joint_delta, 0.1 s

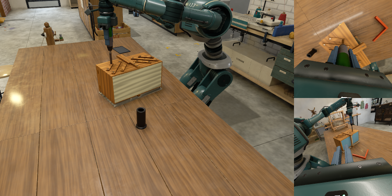R joints 18 54 5 103 -45 82 -59, 411 -253 1073, 10 99 -12, 100 -10 0, 11. L joints 107 34 -96 62 -79 100 8, 575 265 1052, 0 0 -100, -34 -94 0, 31. Torso joints 352. Base. Camera 505 1301 1373, -9 -84 -53, -99 11 0

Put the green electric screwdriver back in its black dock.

R499501501501500500500500 L517499505487502522489471 B500500500
